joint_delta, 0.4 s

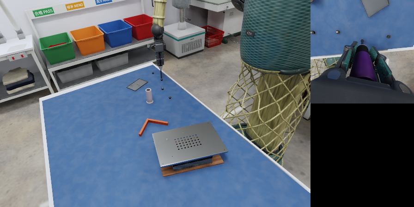R joints 137 32 -12 122 -59 -15 -138, 541 -463 164, 0 0 -100, -25 -97 0, 34. Torso joints 766. Base. Camera 971 819 831, -21 -76 -61, -94 33 -9

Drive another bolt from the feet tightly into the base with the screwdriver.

R498500500499499502500490 B500500500
